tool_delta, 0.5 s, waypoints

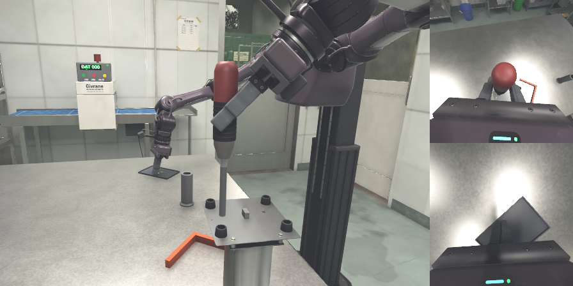R -236 430 1142, -21 97 -10, -44 0 90, 2. L 13 70 405, -67 74 6, 10 0 100, 33. Base. Camera 447, 1 25 97, 100 -3 0

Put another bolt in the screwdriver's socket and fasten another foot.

R499502502500499500498 L500500500500500500467 B500500500
